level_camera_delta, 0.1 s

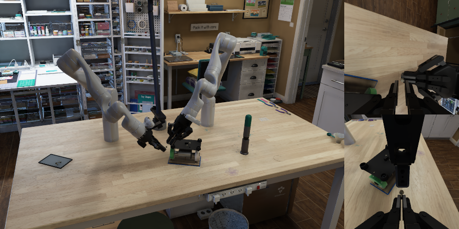R -44 751 1341, 66 71 24, 35 0 -94, 3. L 6 718 1359, -53 82 -22, -76 -58 -29, 13. Camera 891, 0 39 92, 100 -1 0

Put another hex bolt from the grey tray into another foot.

R500500500500500500498 L490512498500500500500
